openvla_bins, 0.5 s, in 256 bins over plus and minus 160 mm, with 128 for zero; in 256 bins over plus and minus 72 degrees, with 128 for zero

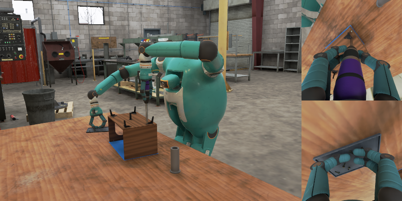R -354 192 1868, 19 98 -4, 96 -19 -18, 6, tips 0 -12 129, 12 11 131, -12 11 131. L -24 -16 1365, 0 98 22, -31 21 -93, 21, tips 0 19 144, 12 -19 146, -12 -18 146. Base. Camera 1319, -3 -98 -20

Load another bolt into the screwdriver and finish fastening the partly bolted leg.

128 128 128 128 128 128 20 128 127 128 128 128 128 128 128 128 128 132 129 128 128 128 12 128 128 128 128 128 128 128 128 128 128 128 128
